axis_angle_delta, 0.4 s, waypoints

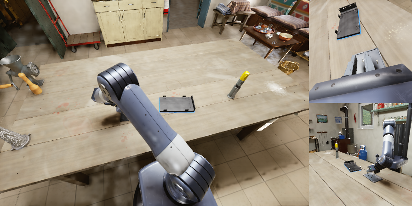R 499 120 51, -10 -79 -61, -99 15 -4, 22. Base. Camera 15 136 689, 60 -16 -78, -25 -97 0

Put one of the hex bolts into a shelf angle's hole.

position: 0.0 -0.1 -2.3; rotation: -0.52 0.40 0.76 6.0
base: 0.0 0.0 0.0
